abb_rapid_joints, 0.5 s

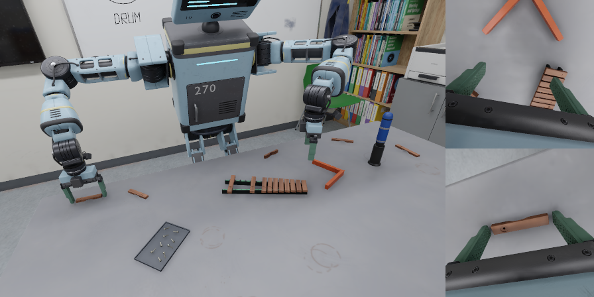R joints 69 99 -92 103 85 -46 10, 254 -592 13, -1 0 -100, 7 100 0, 106. L joints 117 50 -114 111 86 -70 121, 451 250 122, 0 0 -100, 87 -50 0, 110. Torso joints 448. Base. Camera 1098 -285 585, -84 25 -49, 32 95 -7
T_ROB_R: MoveAbsJ [68.6,98.8,-91.5,103.2,85.0,-45.7,10.3], vmax, fine, tool0;
T_ROB_R: g_MoveTo 106.2;
T_ROB_L: MoveAbsJ [117.2,50.0,-113.8,111.2,86.2,-70.2,121.0], vmax, fine, tool0;
T_ROB_L: g_MoveTo 110.0;
Set_torso [447.9];
Set_base [0.0,0.0,0.0];

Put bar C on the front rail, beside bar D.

T_ROB_R: MoveAbsJ [68.6,98.7,-91.5,103.2,85.0,-45.6,10.3], vmax, fine, tool0;
T_ROB_R: g_MoveTo 83.2;
Set_base [0.0,-0.1,0.0];
